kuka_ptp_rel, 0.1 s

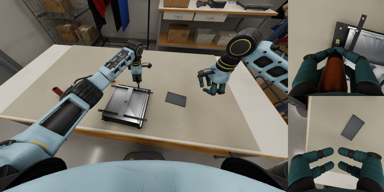R joints 73 70 -61 115 90 -104 34, 422 -301 253, 0 0 -100, 99 17 0, 8, tips 19 -12 109, 19 12 109, -19 12 109, -19 -12 109. L joints 68 0 -53 49 48 -97 38, 597 41 146, 5 -2 -100, -100 0 -5, 4, tips 22 9 128, 19 -11 129, -19 -2 129, -19 7 130. Torso joints 693. Base. Head 0 55. Camera 128 -2 622, 57 0 -82, 0 -100 0

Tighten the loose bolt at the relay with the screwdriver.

R: PTP_REL {A1 -0.02, A2 -0.05, A3 -0.03, A4 -0.12, A5 -0.04, A6 0.01, A7 -0.07}
L: PTP_REL {A1 0.33, A2 -0.18, A3 0.08, A4 -0.51, A5 0.04, A6 -0.03, A7 -0.23}
L: GRIP(0.2)
